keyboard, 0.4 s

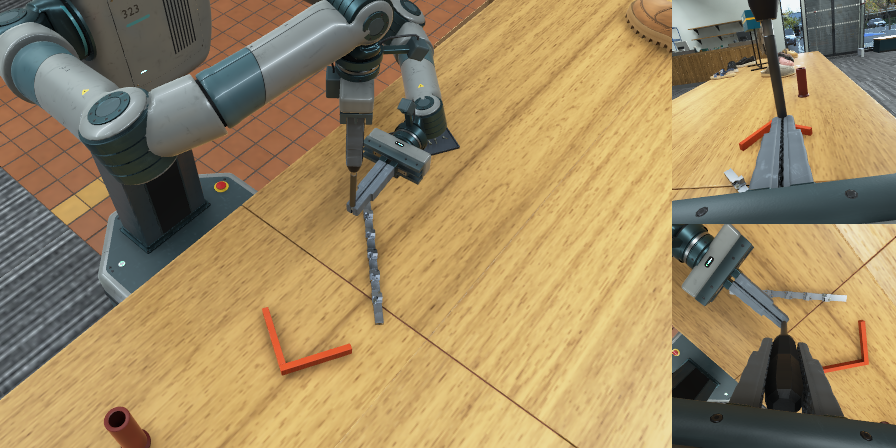R 33 720 709, 0 100 0, -3 0 -100, 29. L 40 874 717, -58 11 -81, -81 0 58, 2. Base. Camera 1020, 0 79 61, 100 0 0

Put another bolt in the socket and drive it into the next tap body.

R> a6 r6 s6 x9 L> a1 r4 s2 i1 x2
